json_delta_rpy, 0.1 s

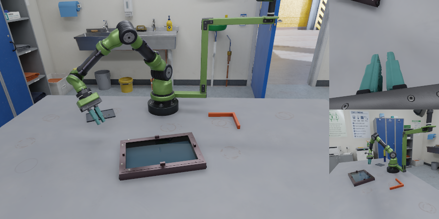R 278 -246 73, 24 49 -84, 73 -66 -17, 13. Camera 1145 189 581, -88 -14 -45, -14 99 -4

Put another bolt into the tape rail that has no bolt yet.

{"arm": {"position": {"x": -17.5, "y": -14.1, "z": 0.0}, "rotation": {"roll": -2.4, "pitch": 1.5, "yaw": -1.8}}}
